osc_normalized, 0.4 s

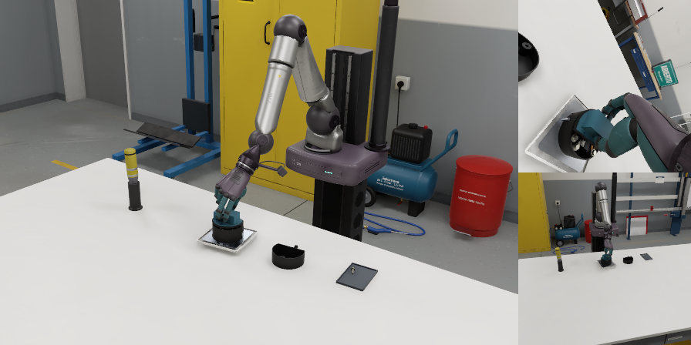R 528 -41 99, 7 -32 -94, 98 19 1, 31, tips 15 22 124, 24 69 126, 6 69 125, -10 43 56, -22 42 51. Base. Camera 1727 956 880, -74 -55 -38, -60 80 1

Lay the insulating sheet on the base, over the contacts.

[-0.002, -0.002, -0.001, 0.000, 0.000, 0.000, 0.66, 0.000, 0.000, 0.000, 0.000, 0.000, 0.000, 0.000, 0.000, 0.000, 0.000, 0.000, 0.000, 0.000, 0.000, 0.000, 0.000, 0.000, 0.000]
